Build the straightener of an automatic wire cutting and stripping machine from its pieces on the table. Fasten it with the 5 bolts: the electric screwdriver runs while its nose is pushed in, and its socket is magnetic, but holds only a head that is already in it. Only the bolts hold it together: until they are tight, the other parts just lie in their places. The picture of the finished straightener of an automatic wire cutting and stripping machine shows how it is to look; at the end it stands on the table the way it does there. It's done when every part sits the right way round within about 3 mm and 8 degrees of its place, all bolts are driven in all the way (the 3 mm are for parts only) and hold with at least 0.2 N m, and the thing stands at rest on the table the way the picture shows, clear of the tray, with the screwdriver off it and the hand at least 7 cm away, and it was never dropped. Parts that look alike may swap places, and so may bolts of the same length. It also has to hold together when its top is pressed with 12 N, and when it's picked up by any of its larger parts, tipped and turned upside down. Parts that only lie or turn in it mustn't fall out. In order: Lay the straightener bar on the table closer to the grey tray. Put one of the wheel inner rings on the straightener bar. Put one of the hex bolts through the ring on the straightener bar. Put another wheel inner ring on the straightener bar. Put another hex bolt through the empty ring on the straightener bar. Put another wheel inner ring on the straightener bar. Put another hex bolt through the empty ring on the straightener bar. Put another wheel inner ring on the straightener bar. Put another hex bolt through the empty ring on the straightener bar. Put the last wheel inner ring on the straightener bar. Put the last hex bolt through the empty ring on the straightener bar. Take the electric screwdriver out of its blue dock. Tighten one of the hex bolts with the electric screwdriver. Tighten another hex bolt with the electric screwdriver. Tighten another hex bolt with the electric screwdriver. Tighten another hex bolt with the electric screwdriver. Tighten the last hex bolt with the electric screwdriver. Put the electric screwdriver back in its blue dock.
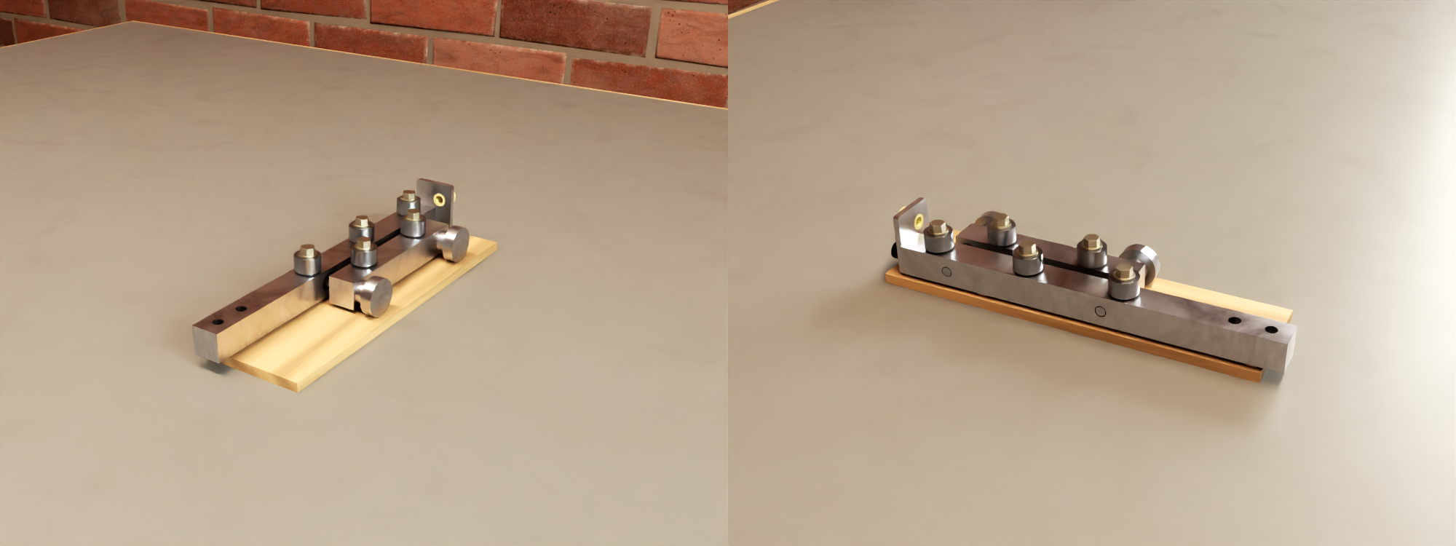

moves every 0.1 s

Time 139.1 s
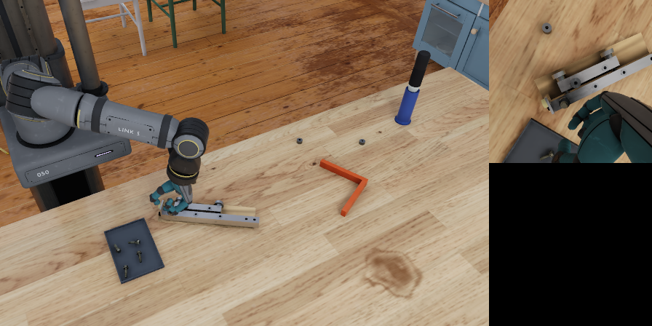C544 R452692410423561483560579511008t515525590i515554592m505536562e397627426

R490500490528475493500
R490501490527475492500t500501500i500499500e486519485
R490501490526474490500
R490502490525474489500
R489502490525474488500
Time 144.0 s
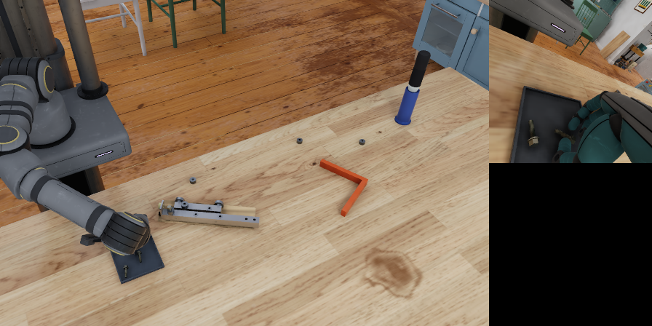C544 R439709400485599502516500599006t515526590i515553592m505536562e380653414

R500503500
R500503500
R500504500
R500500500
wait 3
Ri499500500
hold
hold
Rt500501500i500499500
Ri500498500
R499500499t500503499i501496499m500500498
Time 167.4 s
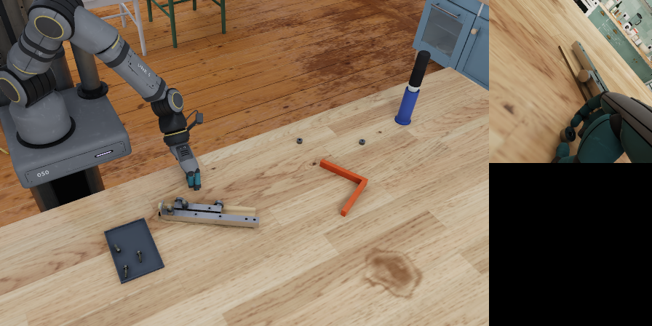C544 R466711447500600500541499409015t514520590i514559591m506536562e405602461

hold
hold
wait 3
Rt500504500i500496500
Rt500502500i500498500
Rt500504499i500497499m500500498
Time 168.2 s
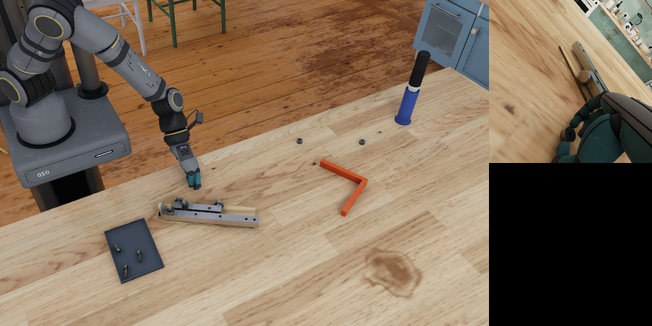C544 R466711447500600500541500409012t514522590i514557591m506536562e405602461

Rt500503499i500497499m500500497
hold
Rt500502500m500500497
Rt500502500i500498500m500500497
hold
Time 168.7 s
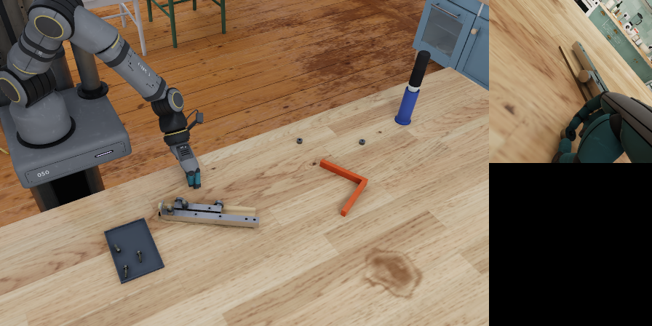C544 R466711447500600500541500409007t514525590i515554591m506536558e405602462

Rt500502500i500498500m500500498
Rm500501498
Rt500502499i500498499
Rt500502499
Ri500498499
hold
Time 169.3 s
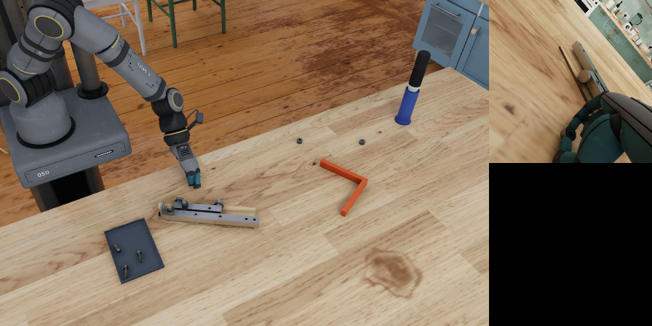C544 R466711447500600500541500409006t514527590i515553591m506537555e405602461

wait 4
R499497499500501500500
R500490497
R501481490500503500500
R503473475500506500500
R505469459500510500500
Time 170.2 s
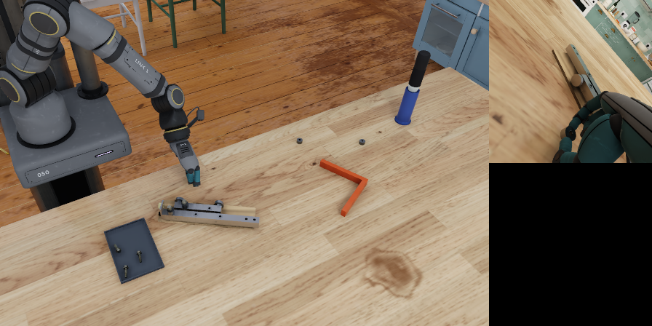C544 R467707446500600500539500408006t514527590i515553591m506537555e402600462

R506471444500513500500
R507476436500515500500
R508486434499515500500
R507496440499514500500
R505507458
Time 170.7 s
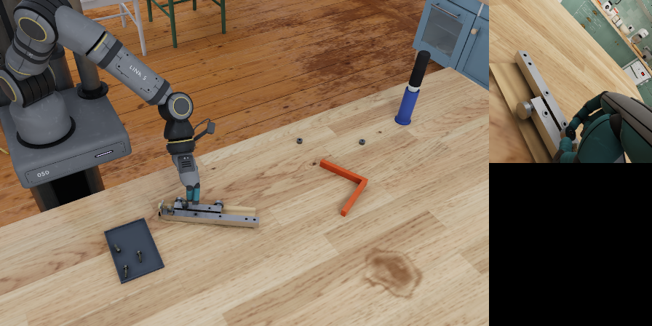C544 R470698421500600499520499402006t514527590i515553591m506537555e401602456

R502513476500506499500
R501511490
R500506496
hold
hold
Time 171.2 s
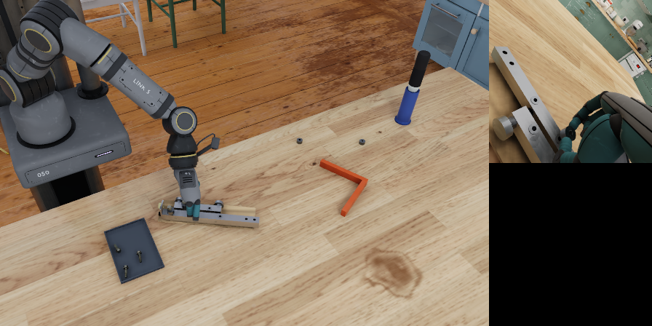C544 R471701415500600499515499401006t514527590i515553591m506537555e404605453

hold
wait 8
R499501500
R499502501
R499504501
R500505501
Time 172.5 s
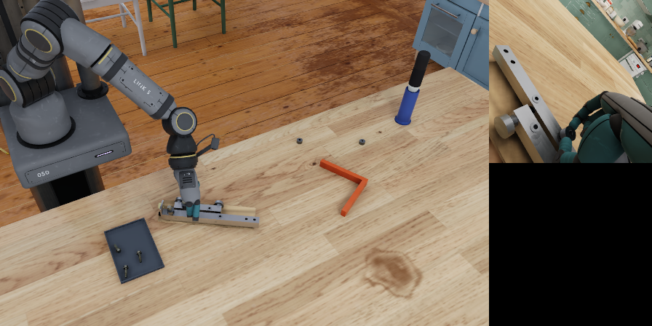C544 R471702415500600499515499401006t514527590i515553591m506537555e404605453

R500505500
hold
R499503499
R499503499
Rt501502500
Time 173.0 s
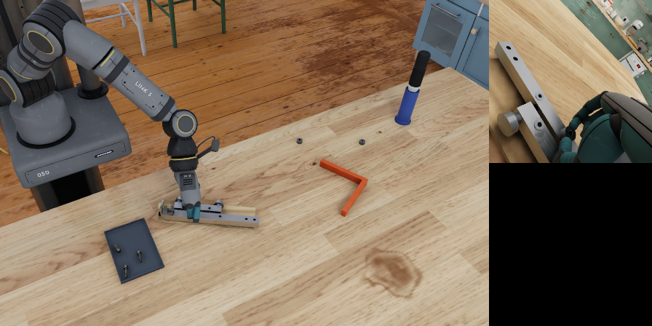C544 R471704415500600499515499401006t514527590i515553591m506537555e405606453

R499502500
R499502500i500498500
R500499499
R500499499
Ri500497499
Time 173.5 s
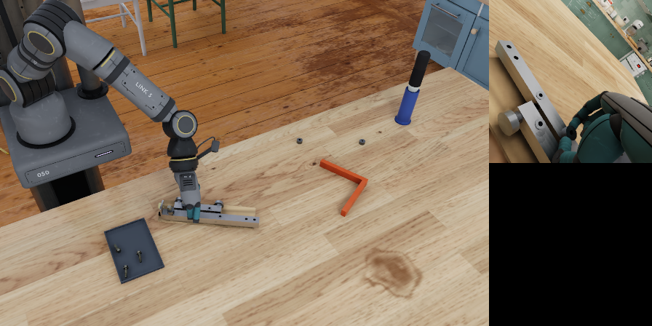C544 R471704415500600499515499401006t515527590i515552591m506537555e405606453

Rt500503499
hold
hold
Rt500502499
Rt500501500i500499500
Rt500499500i500501500
hold
Rt500498500i500502500
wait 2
Rt500498500i500502500m500500502
R499499500t500498500m500499504
Rm500500505
Rm500500505
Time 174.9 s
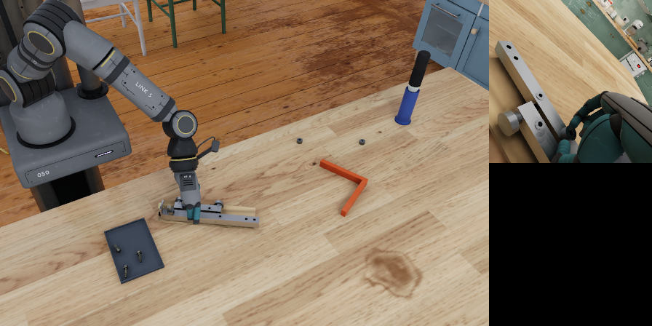C544 R471704415500600499515499401011t515523590i515556591m506537558e405606453

Rt500499500
hold
hold
Rm500499501
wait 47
R499495499
R499488499500499500500
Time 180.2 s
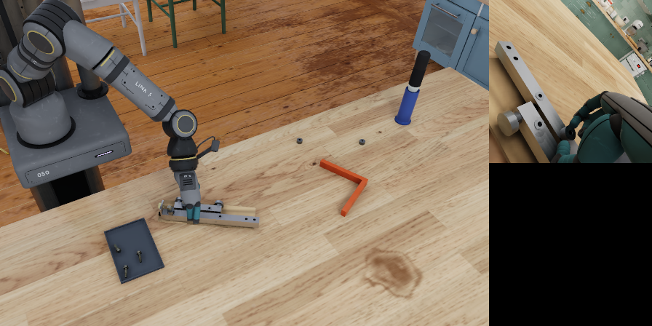C544 R471703415500600499515499401011t515522590i515556591m506536562e405606453

R495482497500493500500
R490481494501485500500
R484484490502476499500t500501500i500499500
R480489487503470499500t500503499i500497499m500500498
R477493486503467499500m500500497
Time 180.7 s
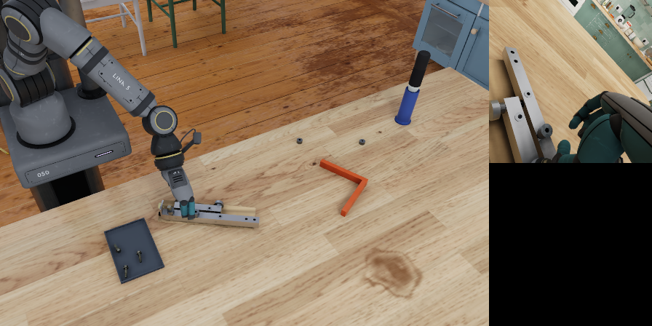C544 R467698413501600501536501407010t515523590i515555591m506536562e396600454

R476497485503465499500t500503499i500497499
R477499486503467499500t500502500m500500497
R480500487503471499500t500498501i500501501m499500502
R482500488503475499500t500499501
R483501489502476499500
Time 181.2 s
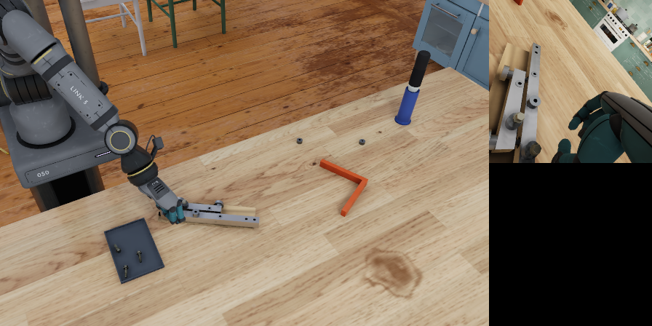C544 R459697408500600505572504431008t515525590i515554591m505536561e384598449

R482502488502474499500
R480502487503471498500
R478501485503468498500
R476499483503466497500
R476500483503464497500t500501500i500499500
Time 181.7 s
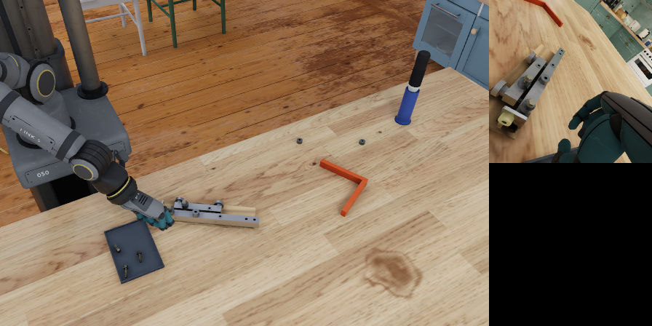C544 R451698403498600509594505465008t515525590i515554591m505536562e361611429

R475502483503464498500t500503499i500497499m501500498e451573466
R475504484503463498500m501500497
R475505484503464498500t500503499
R475507485504464498500i500498500m500500497
R476508485504464499500m500500497
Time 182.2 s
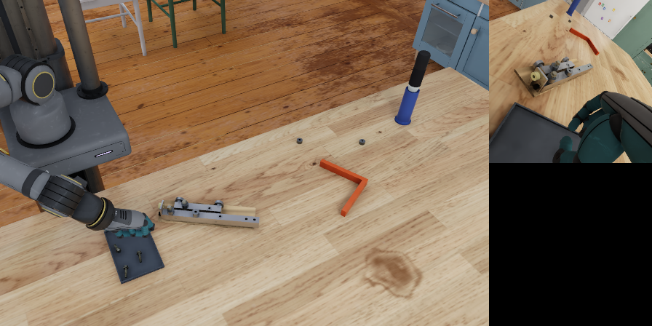C544 R440700396496599512598502520003t515528589i515551591m506536558e348637418

R477510486503465499500t500498501i500501501m499500504
R480511488502467499500
R484513490502474500500
R489514493501481500500
R493511496501488500500
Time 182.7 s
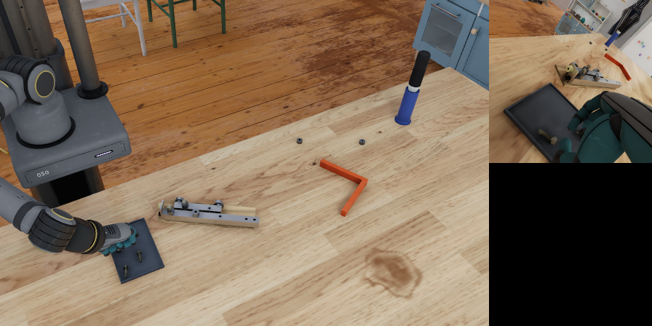C544 R432705392492599513583500555006t515526590i515553591m505536562e353647415

hold
hold
hold
R500500500
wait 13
R499500502
